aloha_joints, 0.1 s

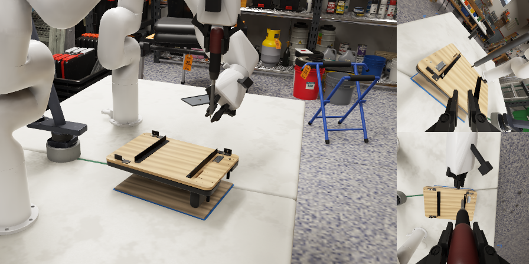R joints -10 21 67 75 -20 96 -31, 456 9 397, 1 0 -100, 100 -9 1, 34. L joints 6 9 1 130 69 74 -88, 450 80 185, -18 -88 -43, -70 -19 69, 16. Camera 670 -1010 610, -22 89 -40, 96 26 5
[0.109, 0.163, 0.009, 2.263, 1.207, 1.291, -1.529, 0.18, -0.175, 0.364, 1.173, 1.313, -0.351, 1.671, -0.544, 0.38]

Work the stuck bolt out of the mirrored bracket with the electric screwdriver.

[0.108, 0.140, 0.018, 2.292, 1.235, 1.268, -1.720, 0.18, -0.176, 0.296, 1.117, 1.342, -0.282, 1.664, -0.244, 0.00]
